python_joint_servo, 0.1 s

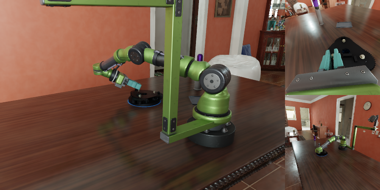R joints -26 74 -20 44 -77 132 -103, 487 8 826, -35 -82 -46, -93 36 6, 13. Camera -494 604 1175, 80 -51 -33, -54 -84 0
arm.servo_j([-0.447, 1.292, -0.346, 0.768, -1.337, 2.297, -1.790])
arm.gripper.move(0.013)

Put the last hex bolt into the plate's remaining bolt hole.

arm.servo_j([-0.447, 1.298, -0.350, 0.756, -1.340, 2.305, -1.800])
arm.gripper.move(0.000)
